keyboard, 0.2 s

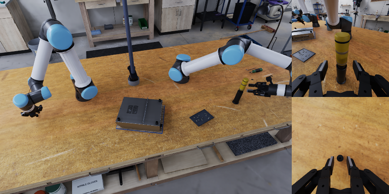R -810 950 850, -28 87 42, 83 0 56, 32. L 719 829 952, -81 30 50, 52 0 85, 62. Camera 999, -1 69 73, 100 2 0

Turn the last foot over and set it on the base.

R> a1 f7 w1
